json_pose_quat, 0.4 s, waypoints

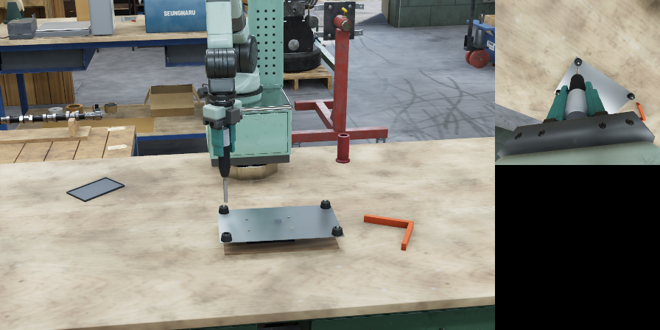R 405 -100 227, 0 0 -100, -67 75 0, 31. Camera 2013 -197 838, -92 9 -38, 10 99 -2
{"arm": {"position": [0.405, -0.100, 0.227], "rotation": [0.002, -0.356, 0.935, 0.001], "gripper": 0.031}}

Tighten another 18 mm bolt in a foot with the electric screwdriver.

{"arm": {"position": [0.398, -0.101, 0.227], "rotation": [0.000, -0.356, 0.935, 0.002], "gripper": 0.000}}
